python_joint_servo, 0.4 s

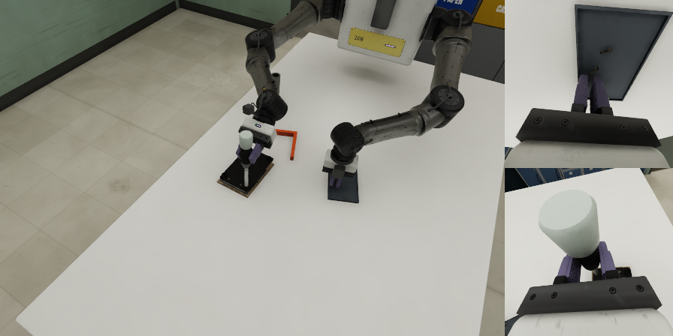R joints 80 21 -82 61 25 -44 63, 824 -149 164, 91 2 -41, 2 -100 1, 31. L joints 77 13 -80 57 74 -87 56, 669 86 32, 4 0 -100, -23 97 0, 9. Torso joints 202. Base. Camera 1404 203 865, -58 -33 -74, -50 87 0
right.servo_j([1.397, 0.363, -1.426, 1.072, 0.435, -0.776, 1.102])
right.gripper.move(0.031)
left.servo_j([1.340, 0.219, -1.396, 0.987, 1.284, -1.525, 0.979])
left.gripper.move(0.009)
torso.move(0.202)
base.move(0.000, 0.000, 0.000)

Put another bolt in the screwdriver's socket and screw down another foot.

right.servo_j([1.402, 0.362, -1.425, 1.067, 0.448, -0.767, 1.086])
right.gripper.move(0.000)
left.servo_j([1.340, 0.218, -1.396, 0.984, 1.284, -1.525, 0.977])
